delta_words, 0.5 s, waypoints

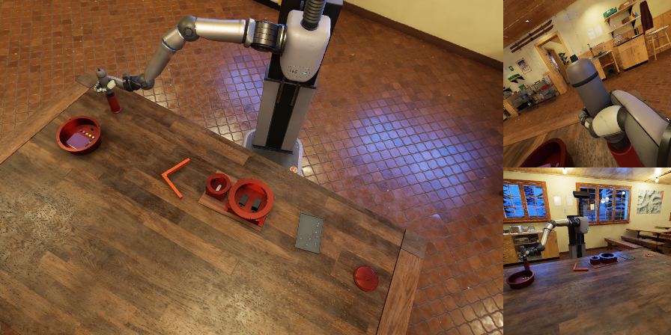R -535 1023 951, -72 25 -64, -66 0 75, 0, tips 12 43 99, 17 45 103, 3 45 102, -10 46 102. Base. Camera 1168, 9 85 52, 100 -10 0

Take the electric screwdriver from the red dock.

R right 1 up 70 tipaway 0t505502500i500493497m500501500r500500500 B500500500
